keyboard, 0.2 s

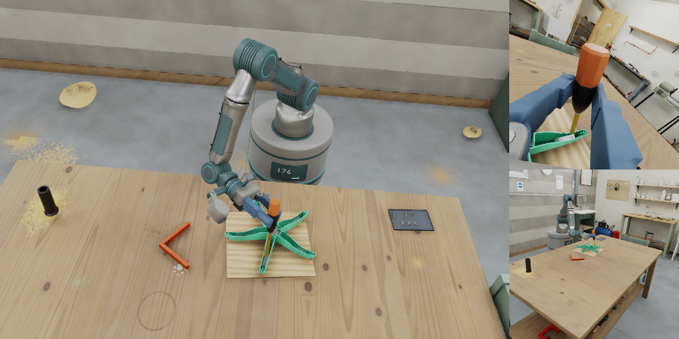R 105 1088 888, 69 10 -72, -68 -24 -69, 31. Base. Camera 1283, 4 70 71, 100 -6 0

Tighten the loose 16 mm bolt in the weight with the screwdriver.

> a1 r3 s6 i5 l2 x9
